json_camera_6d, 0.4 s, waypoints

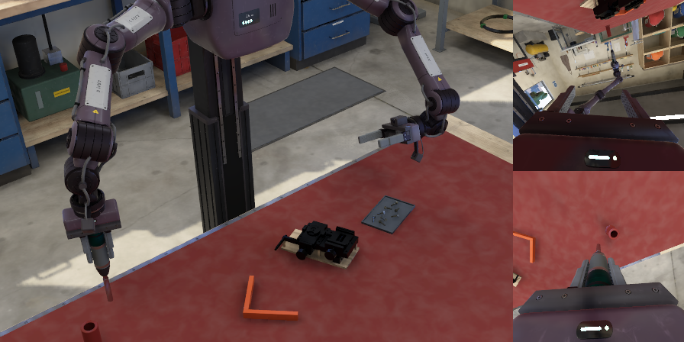R -336 178 1542, 5 83 56, -96 20 -21, 34. L 319 -82 1975, -89 27 -37, 42 14 -90, 87. Base. Camera 1263, -5 -83 -56
{"right": {"position": [-0.336, 0.178, 1.542], "rotation": [0.285, 0.526, -0.801, -0.957, 0.201, -0.208], "gripper": 0.034}, "left": {"position": [0.319, -0.082, 1.975], "rotation": [0.185, 0.953, 0.238, 0.420, 0.142, -0.896], "gripper": 0.087}, "base": [0.000, 0.000, 0.000]}

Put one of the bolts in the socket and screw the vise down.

{"right": {"position": [-0.336, 0.178, 1.542], "rotation": [0.293, 0.528, -0.797, -0.954, 0.211, -0.212], "gripper": 0.000}, "left": {"position": [0.340, -0.069, 1.990], "rotation": [0.306, 0.893, 0.331, 0.383, 0.203, -0.901], "gripper": 0.047}, "base": [0.000, 0.000, 0.001]}
